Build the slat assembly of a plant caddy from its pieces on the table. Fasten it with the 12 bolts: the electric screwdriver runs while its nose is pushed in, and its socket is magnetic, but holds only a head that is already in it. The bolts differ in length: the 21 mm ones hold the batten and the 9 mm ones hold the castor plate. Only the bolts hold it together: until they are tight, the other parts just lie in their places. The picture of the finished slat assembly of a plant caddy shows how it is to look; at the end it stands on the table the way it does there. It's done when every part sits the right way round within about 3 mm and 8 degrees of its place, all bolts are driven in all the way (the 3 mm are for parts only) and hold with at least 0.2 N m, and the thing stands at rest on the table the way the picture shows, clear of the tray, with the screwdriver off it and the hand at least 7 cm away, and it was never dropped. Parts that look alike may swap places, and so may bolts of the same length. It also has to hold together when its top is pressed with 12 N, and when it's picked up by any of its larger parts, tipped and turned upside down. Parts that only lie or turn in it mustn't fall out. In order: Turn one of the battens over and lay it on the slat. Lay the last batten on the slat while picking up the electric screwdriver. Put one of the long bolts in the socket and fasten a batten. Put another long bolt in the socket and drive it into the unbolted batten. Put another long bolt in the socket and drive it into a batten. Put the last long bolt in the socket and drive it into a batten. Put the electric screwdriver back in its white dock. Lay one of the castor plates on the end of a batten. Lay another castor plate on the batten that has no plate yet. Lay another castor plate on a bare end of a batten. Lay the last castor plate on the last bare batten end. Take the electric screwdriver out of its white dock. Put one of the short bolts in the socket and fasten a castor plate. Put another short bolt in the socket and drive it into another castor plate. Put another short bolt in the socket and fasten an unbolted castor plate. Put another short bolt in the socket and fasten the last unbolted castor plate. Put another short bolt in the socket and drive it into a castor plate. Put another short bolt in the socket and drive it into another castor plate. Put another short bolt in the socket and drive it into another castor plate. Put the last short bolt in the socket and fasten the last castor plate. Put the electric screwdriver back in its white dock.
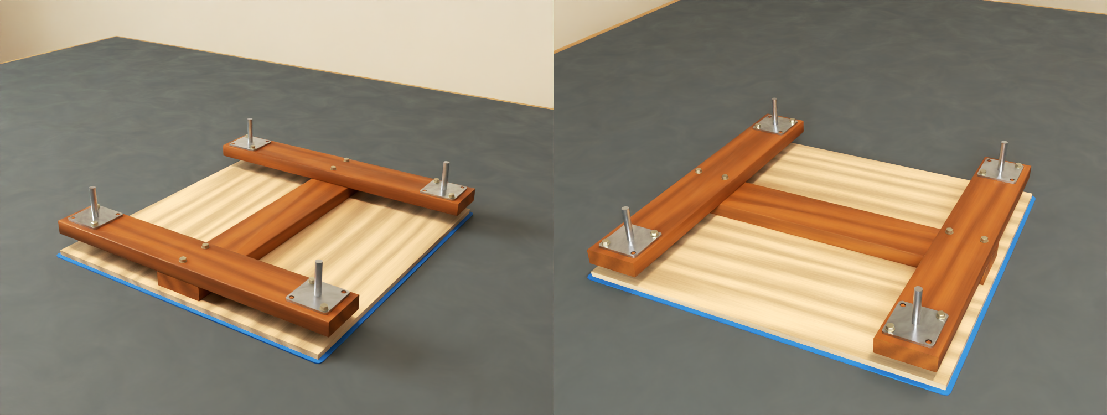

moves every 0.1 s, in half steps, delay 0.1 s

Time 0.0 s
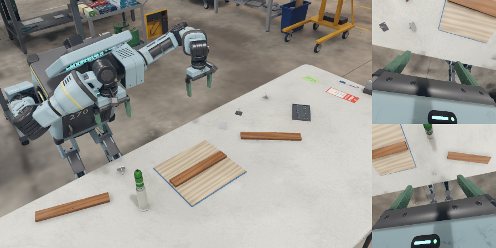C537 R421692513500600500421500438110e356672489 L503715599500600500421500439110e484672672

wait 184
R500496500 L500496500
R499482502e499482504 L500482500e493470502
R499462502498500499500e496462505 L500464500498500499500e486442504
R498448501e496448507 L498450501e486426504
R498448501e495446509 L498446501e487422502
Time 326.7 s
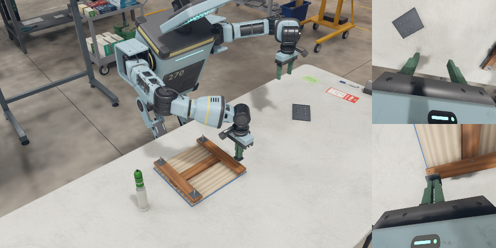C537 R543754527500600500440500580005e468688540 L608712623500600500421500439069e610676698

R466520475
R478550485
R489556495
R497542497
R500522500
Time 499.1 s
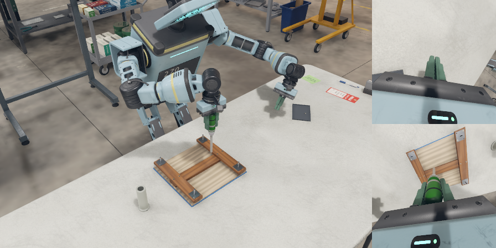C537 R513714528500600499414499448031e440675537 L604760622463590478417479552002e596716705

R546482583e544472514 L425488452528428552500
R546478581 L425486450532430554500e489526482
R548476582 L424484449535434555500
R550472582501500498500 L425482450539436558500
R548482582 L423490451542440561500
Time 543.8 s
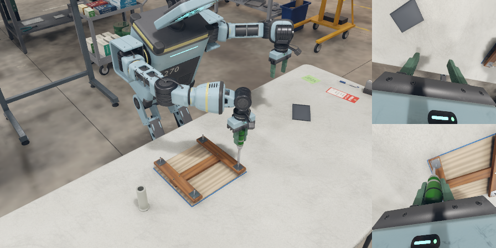C537 R544739532500600500414500449031e469684550 L602712628500600500421500439070e604684701

hold
hold
hold
hold
hold
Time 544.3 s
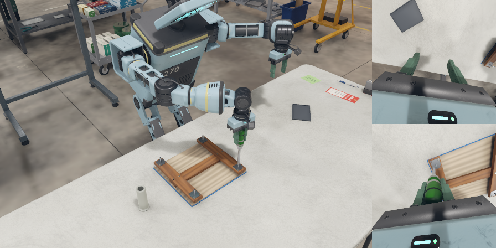C537 R544739532500600500414500449031e469684550 L602712628500600500421500439070e604684701

hold
hold
hold
hold
hold
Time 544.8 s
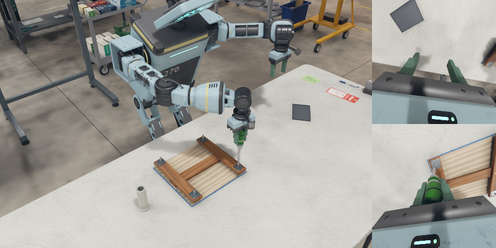C537 R544739532500600500414500449031e469684550 L602712628500600500421500439070e604684701

hold
hold
hold
hold
hold
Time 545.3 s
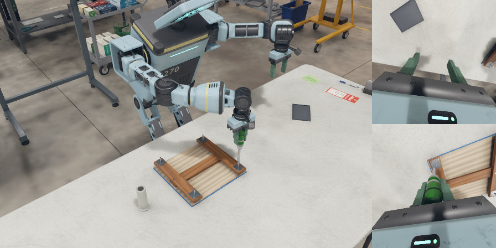C537 R544739532500600500414500449031e469684550 L602712628500600500421500439070e604684701

hold
R500506500
R500488500
R499464502
R499432502
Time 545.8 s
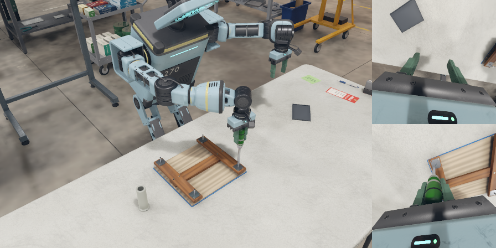C537 R544737532500600500414500449031e469683550 L602713628500600500421500439070e604684701

R498408499
R491410495
R481422488
R465438479500506500500
R449454474500510500500
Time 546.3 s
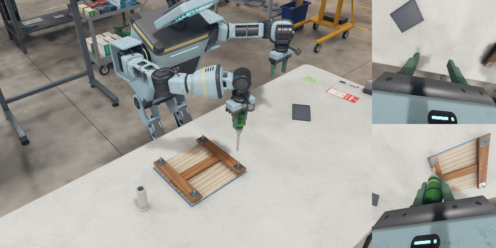C537 R541715531500600500414500449031e468672550 L602713628500600500421500439070e604684701

R431470464500514500500
R421484457500516500500
R414492455502516501500
R412494454502516501500
R412494454500516500500
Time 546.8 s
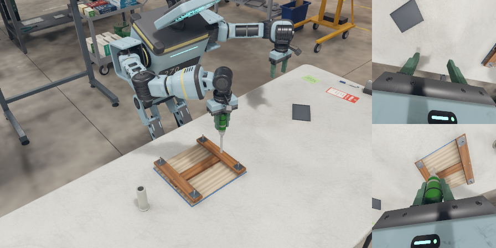C537 R521709520500600500408500462031e451670541 L602713628500600500421500439070e604684701

R410494453500516500500
R410494453500516500500
R412494454500516500500
R412494452500516500500
R412494452500516500500
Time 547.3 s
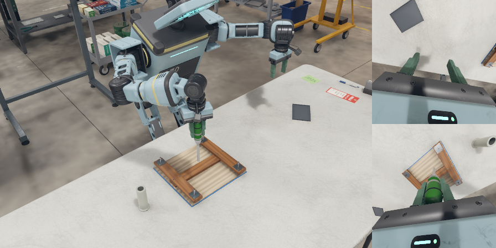C537 R497708506501600500403501476031e429671536 L602713628500600500421500439070e604684701

R414496453499516502500
R414494453499516502500
R412494452500516500500
R413494450500516500500
R412496452500516500500
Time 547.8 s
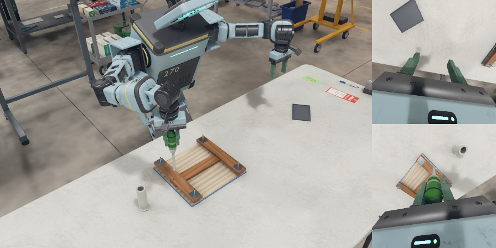C537 R473707493500600500400500492031e413672536 L602713628500600500421500439070e604684701

R412494452500516500500
R414494453500516500500
R416494453499516502500
R418496454499514502500
R425500458500514500500
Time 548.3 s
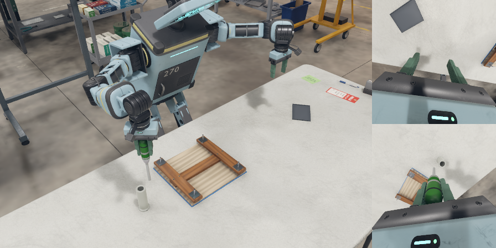C537 R449705479500600500400500507031e404672538 L602713628500600500421500439070e604684701

R455518476
R482530490
R496522499
hold
hold
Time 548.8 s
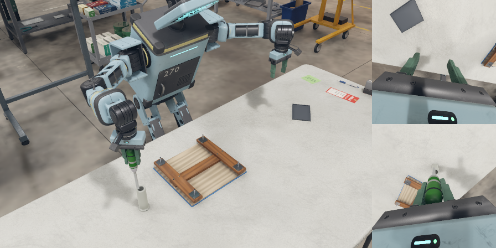C537 R440710474500600500401500511031e401673538 L602713628500600500421500439070e604684701

R500498500500502500500
hold
hold
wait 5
R501500504
R503510518
